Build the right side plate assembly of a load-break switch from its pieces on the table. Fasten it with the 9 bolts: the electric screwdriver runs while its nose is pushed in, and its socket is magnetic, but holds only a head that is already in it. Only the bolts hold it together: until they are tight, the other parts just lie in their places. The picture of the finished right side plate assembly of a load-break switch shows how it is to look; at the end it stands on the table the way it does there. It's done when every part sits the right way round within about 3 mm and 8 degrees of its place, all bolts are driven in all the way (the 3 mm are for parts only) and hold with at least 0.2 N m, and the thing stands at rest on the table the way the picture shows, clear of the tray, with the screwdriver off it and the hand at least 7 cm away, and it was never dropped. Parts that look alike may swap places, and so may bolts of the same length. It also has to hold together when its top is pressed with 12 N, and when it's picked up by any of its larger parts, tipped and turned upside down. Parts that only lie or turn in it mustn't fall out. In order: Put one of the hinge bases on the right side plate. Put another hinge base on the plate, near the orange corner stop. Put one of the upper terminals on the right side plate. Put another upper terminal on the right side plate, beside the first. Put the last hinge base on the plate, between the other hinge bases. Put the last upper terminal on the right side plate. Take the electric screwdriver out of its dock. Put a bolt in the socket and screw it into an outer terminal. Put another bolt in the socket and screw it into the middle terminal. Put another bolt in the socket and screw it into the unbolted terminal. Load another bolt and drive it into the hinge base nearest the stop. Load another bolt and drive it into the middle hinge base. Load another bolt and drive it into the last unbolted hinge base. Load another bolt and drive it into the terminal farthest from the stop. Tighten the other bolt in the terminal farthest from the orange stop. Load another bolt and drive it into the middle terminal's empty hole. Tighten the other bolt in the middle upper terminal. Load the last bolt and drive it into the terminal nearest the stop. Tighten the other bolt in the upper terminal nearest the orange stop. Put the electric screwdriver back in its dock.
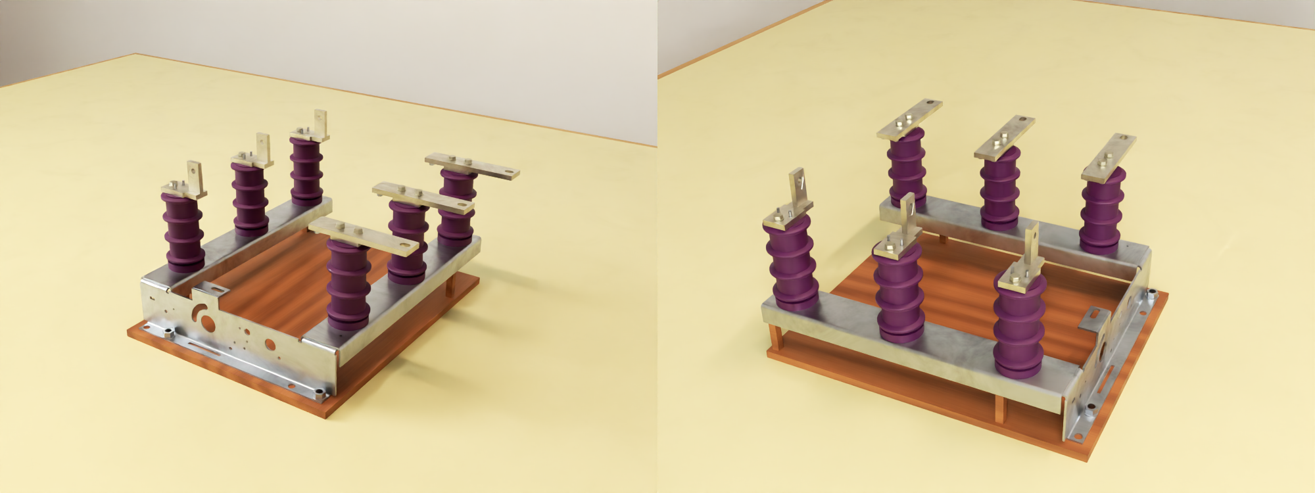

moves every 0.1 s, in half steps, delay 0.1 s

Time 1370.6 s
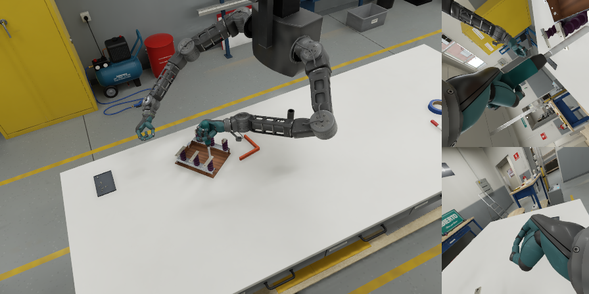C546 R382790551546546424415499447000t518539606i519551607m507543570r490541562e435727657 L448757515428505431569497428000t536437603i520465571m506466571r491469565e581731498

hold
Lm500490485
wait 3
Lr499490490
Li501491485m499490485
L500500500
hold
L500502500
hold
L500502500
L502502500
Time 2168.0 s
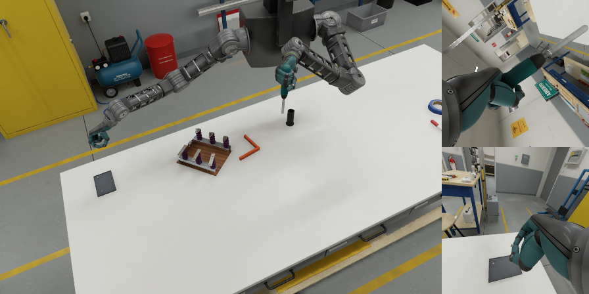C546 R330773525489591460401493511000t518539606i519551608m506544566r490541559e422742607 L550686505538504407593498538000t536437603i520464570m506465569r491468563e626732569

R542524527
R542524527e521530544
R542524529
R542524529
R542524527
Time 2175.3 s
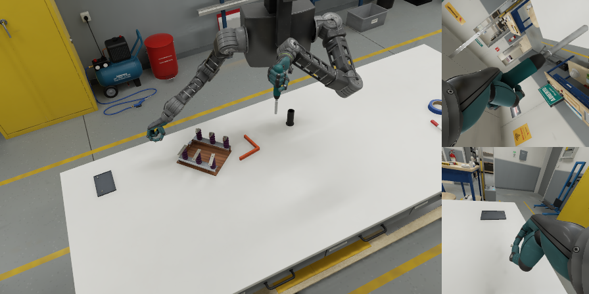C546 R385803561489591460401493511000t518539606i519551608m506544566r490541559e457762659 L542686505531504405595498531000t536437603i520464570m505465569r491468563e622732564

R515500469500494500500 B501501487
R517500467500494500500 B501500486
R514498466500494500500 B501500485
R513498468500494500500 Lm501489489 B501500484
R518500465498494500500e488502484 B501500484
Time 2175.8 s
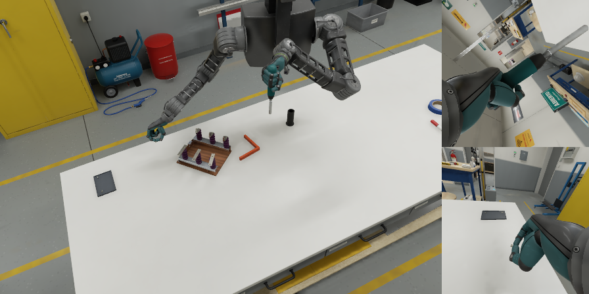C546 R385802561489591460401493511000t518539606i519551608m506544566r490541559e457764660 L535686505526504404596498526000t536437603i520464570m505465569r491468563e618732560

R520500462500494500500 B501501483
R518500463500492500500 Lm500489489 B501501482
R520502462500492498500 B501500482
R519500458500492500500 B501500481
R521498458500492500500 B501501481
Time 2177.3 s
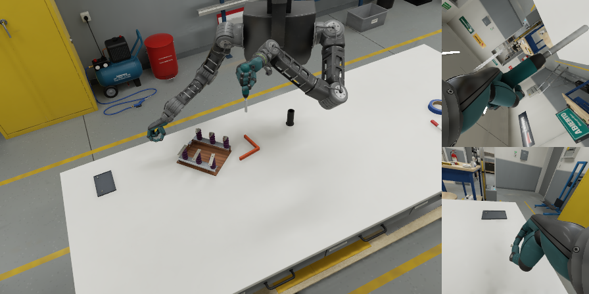C546 R386803561490591460401493510000t518539606i519551608m506544566r490541559e455769660 L506686510504504400600498504000t536437603i520464570m505465569r491468564e600732544

R524498447500490500500e487502472 B502501476
R524498447500490500500 B502501476
R524500449500490500500 B501501476
R526502446500490500500 B501501475
R526500448500490500500 B502501475
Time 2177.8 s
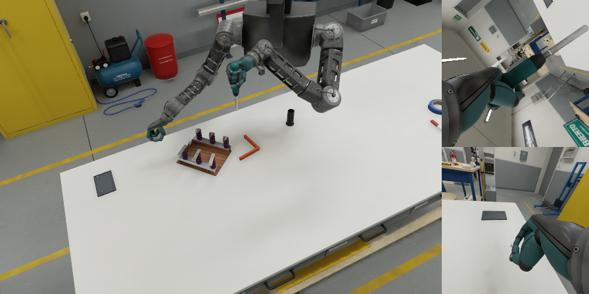C546 R386802560489591460401493510000t518539606i519551608m506544566r490541559e455770660 L495686513495504400600498495000t536437603i520464570m505465569r491468564e591732539

R524498447498490500500e491502471 Lm500489490 B502501475
R525500444498490499500 B501501475
R526500446500490498500 Lr499491490 B501502475
R526500448500490500500 B502502475
R525500444500488500500 B502501475
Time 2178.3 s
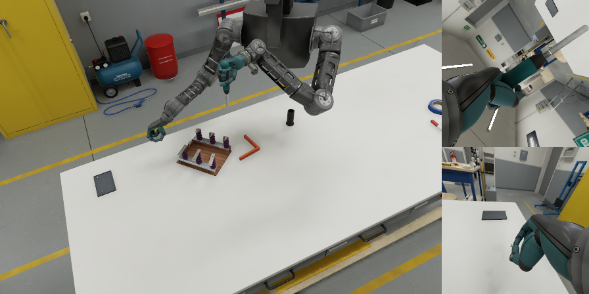C546 R386803560490591459401494511000t518539606i519551608m506544566r490541559e456771659 L484686519485504401599498485000t536437603i520464570m505465569r491468564e582732535

R523500443500488500500 B501501474
R524500447500490500500e492500469 B501501474
R526500448500490500500 B502501475
R523498445500490500500 Li501491488 B501502475
R523498445500490500500 B501502475
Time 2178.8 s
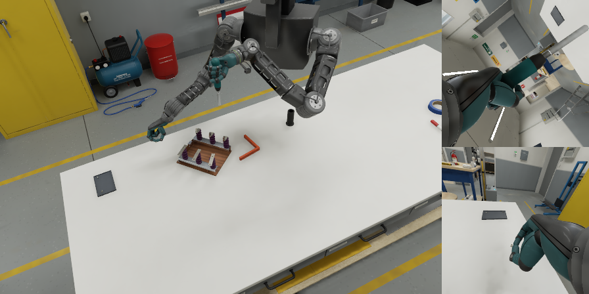C546 R386803560490591459401493510000t518539606i519551608m506544566r490541559e457772658 L474686524476504403597498476000t536437603i520464570m505465569r491468563e573732531

R526502448500490500500 B502501475
R522500447500490500500 B501501476
R523498445500490500500 B501502476
R526502448500490500500e495498470 Lr500491490 B501502476
R524500447498490500500 B501502476
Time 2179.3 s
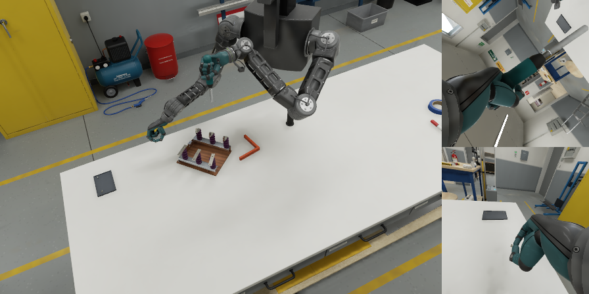C546 R386803560490591460401494510000t518539606i519551608m506544566r490541559e460772657 L464686531467504406594498467000t536437603i520464570m505465569r491468563e564732529

R521498450498490500500 B501501476
R523498451500490500500 Li501492487 B501501476
R521500452500492500500 B501501477
R521500452500492500500 Lm501489489 B501502478
R521500450500490500500 B501502478
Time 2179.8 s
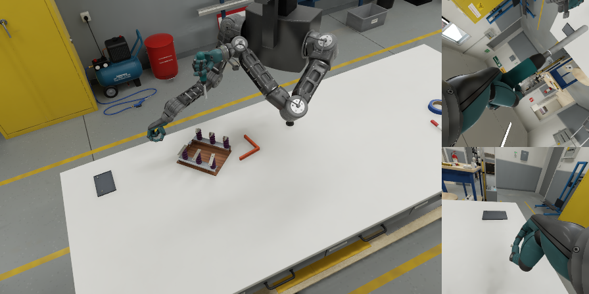C546 R386802560490591459401493510000t518539606i519551608m506544566r490541559e462772656 L456686539458504409591498458000t536437603i520464570m505465569r491468563e555732527

R523500451500490500500 Lm500489489r499491490 B501501478
R520500454500492500500e494496475 B501501478
R518498456500492500500 B500501479
R520500456500492500500 B500502480
R522500455500492500500 B501502480
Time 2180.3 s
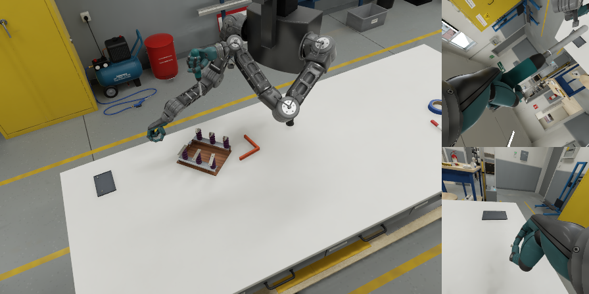C546 R386802560490591459401493510000t518539606i519551608m506544566r490541559e463771655 L449686546451504413587498451000t536437603i520464570m506465569r491468563e546732526

R518500456500492500500 B501501480
R514498457500492500500 B501501481
R516500463500492500500 B500501482
R517500461500494500500 B500501483
R518500463500494500500 B501501483
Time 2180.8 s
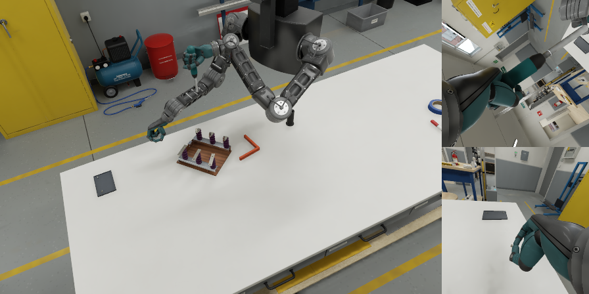C546 R386802560490591459401493510000t518539606i519551608m506544566r490541559e465770654 L443686554445504417583498445000t536437603i520464570m506465569r491468563e539732526

R514498464500494500500 B501501484
R514498464498494500500 B500501484
R515502468500494500500 B500501485
R514502472500494500500 B500501486
R511496469500494500500 B500501486
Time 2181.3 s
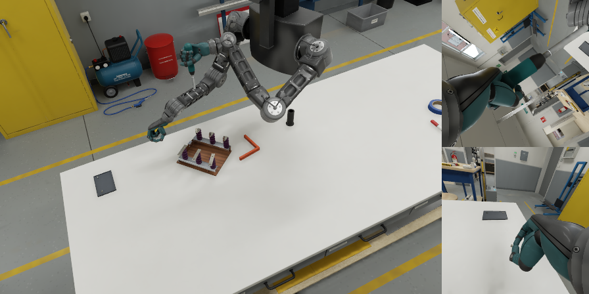C546 R387803560490591460401493510000t518539606i519551608m506544566r490541559e467769653 L439686560440504420580498440000t536437603i520464570m506465569r491468563e533732527

R511500470500494500500e495494487 B501501487
R510500475500494500500 B501501488
R508498475 B500501489
R511500477500496500500 B500501489
R511502479500496500500 B500501490
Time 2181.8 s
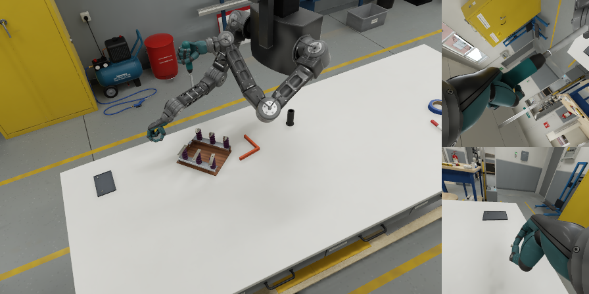C546 R386802560490591459401493510000t518539606i519551608m506544566r490541559e468768652 L436686565436504423577498436000t536437603i520464570m506465569r491468563e528732528

R507498480500496500500 B500500491
R506498482 Lm499489489 B500500492
R504500484500498500500 B500500493
R506500484500496500500 B500501494
R505500486 B500501494
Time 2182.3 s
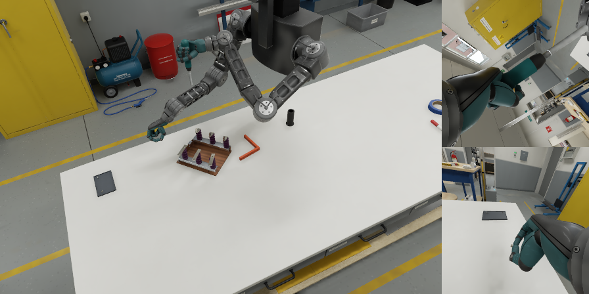C546 R386802560490591460401493510000t518539606i519551608m506544566r490541559e469767652 L434686569433504426574498433000t536437603i520464570m505465569r491468563e525732528

R503500489 B500500495
R502500491500498500500 Lm500489489 B500500496
R503500495 B500500497
R503500495 B500500497
hold
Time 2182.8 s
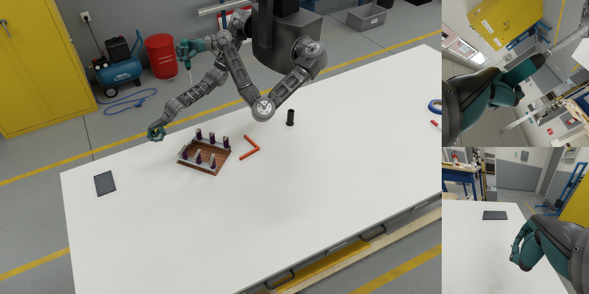C546 R386802560490591460401493510000t518539606i519551608m506544566r490541559e470767651 L433686571432504427573498432000t536437603i520464570m505465569r491468563e523732529

R500500498
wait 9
Li502492487
hold
Lm500489489
hold
Li501492487
hold
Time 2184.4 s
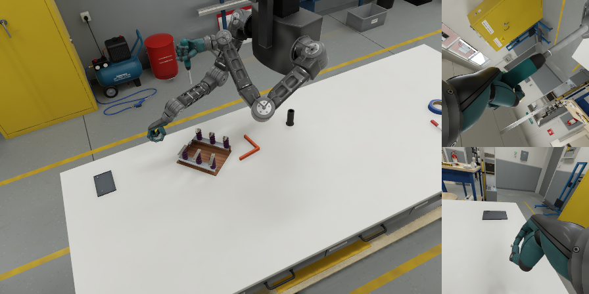C546 R386802560490591460401493510000t518539606i519551608m506544566r490541559e470767651 L433686571432504427573498432000t536437603i520464570m506465569r491468563e523732529

hold
hold
hold
hold
hold
hold
hold
hold
hold
hold
hold
hold
hold
hold
Lm500489490
hold
hold
hold
hold
hold
hold
Li501492487
hold
hold
hold
hold
hold
hold
Lm500489489
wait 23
L500498498501502498500
R500498500498498499500e492498510 L499496494499506496500
R500498500495494497500 L495494489499512494500e511488477
R499500502491490498500e486498526 L493492481498518490500e520470456
R501500504489488497500 L492490475497524488500e527460444
R501498504488486495500 L490488469497532486500
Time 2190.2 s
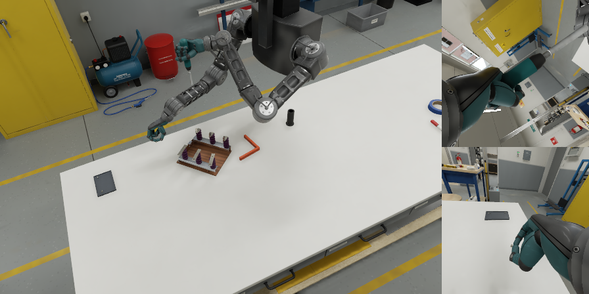C546 R387802560492589456400495506000t518539606i519551608m506544566r490541559e468766654 L432685569426505433567493426000t536437603i520464570m506465569r491468563e525729524

R501498504486484493500 L489488464497536488500
R499498504484484494500 L486488460500538490500
R499500506486484495500 L486490458504538493500
R501498504486484495500 L486490458508538498500
R500498502484484494500 L485494456511536501500
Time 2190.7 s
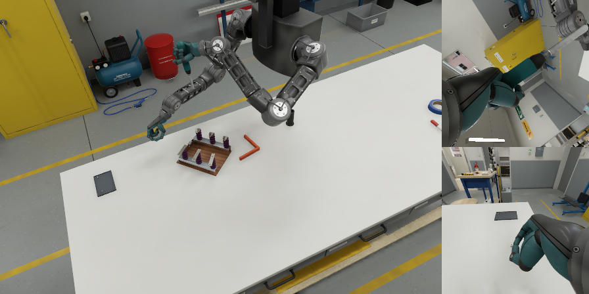C546 R387802561504583445400500492000t518539606i519551608m506544566r490541559e466767662 L428683560409512460539487409000t536437603i520464570m506465569r491468563e536722510

R499500504484484494500 L483496455516534506500
R497500505486484493500 L482496453519530510500
R499500504486482495500 L481496455522524513500
R500498502484482496500 L481498455527520516500
R499498504486484493500 L481502457531514517500
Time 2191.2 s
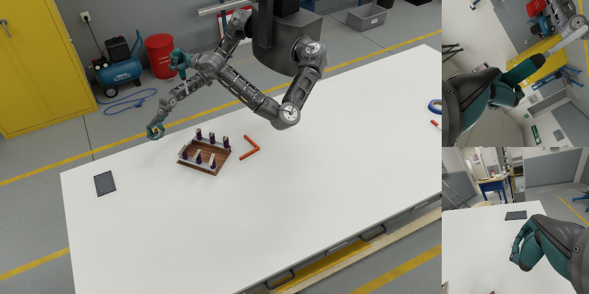C546 R388801561517574436403503477000t518539606i519551608m506544566r490541559e462765668 L423682549401508489511503401000t536437603i520464570m506465569r491468563e543725507

R499498504486484493500 L482508459531506517500
R499498502486484495500 L481516464531498517500m499488490
R500500502484484494500 L481532464533492517500
R501500504484484494500 L483550465532486515500
R499498504486486495500 L484566467531482509500
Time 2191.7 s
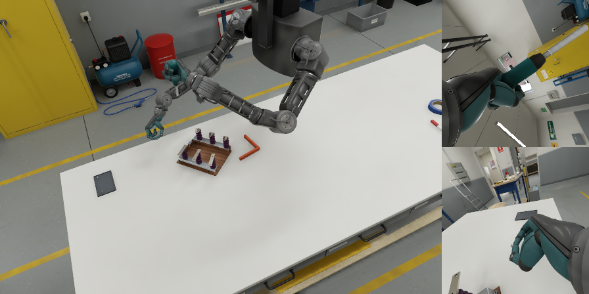C546 R388800562532564430408504462000t518539606i519551608m506544566r490541559e458762670 L418685539400493493504533406000t536437603i520464570m505465569r491468563e542741516

R500498502488486495500 L484578469529478507500
R500498500491488496500 L485586471528474503500e516564564
R500498500493492498500 L483590473527472500500e516556564
R500500500496496499500 L484586475526472498500e511546563
R500500500 L484586475525472494500e509536553
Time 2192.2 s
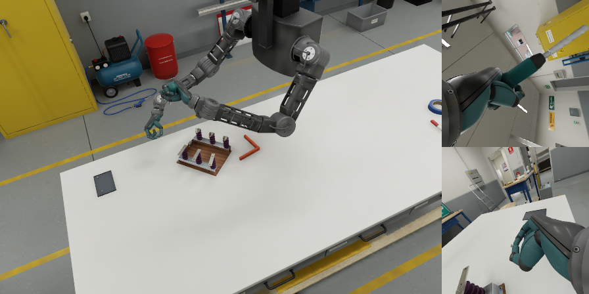C546 R389800562542555428413503451000t518539606i519551608m506544566r490541559e457761668 L414706529405492470520557421000t536437603i520464570m505465569r491468563e545760534

L484582475524470490500e509524537
L484578475522470488500e512510507
L482574478521472486500m500488490e517484453
L482574476520472483500e513464419
L485578471519470479500e500462434
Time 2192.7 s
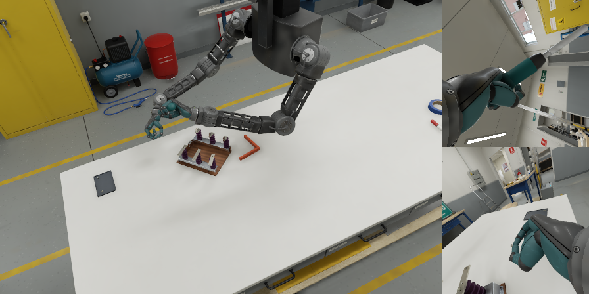C546 R389800563542555428413503451000t518539606i519551608m506544566r490541559e457761667 L410729523416508446544570443000t536437603i520464570m505465569r491468563e548765540

L486574475517472477500e488468462
L483574480519476475500e480472476
L483572480518476473500e472468478
L484566477516478473500e470462477
L486556479515482476500
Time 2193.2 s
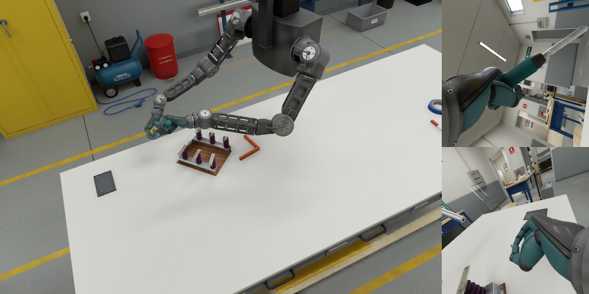C546 R389800563542555428413503451000t518539606i519551608m506544566r490541559e457761667 L407751515437534430570564468000t536437603i520464570m505465569r491468563e544756530

L490546484514486480500
L493532496511492485500
L495516497506496492500m501489490
L500504498503498497500
hold
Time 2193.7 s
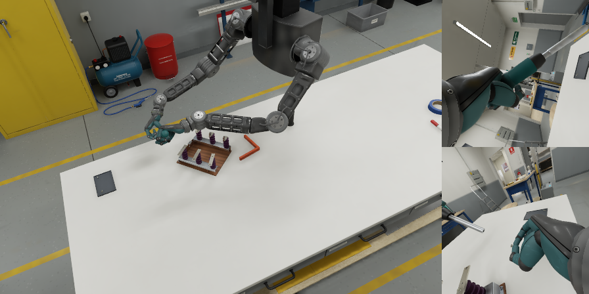C546 R389800563542555428413503451000t518539606i519551608m506544566r490541559e457761667 L405763511452549427582555482000t536437603i520464570m505465569r491468563e539752530

L500498500
hold
Lm500488491
hold
hold
hold
Lm499489490
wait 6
Rt501503498
hold
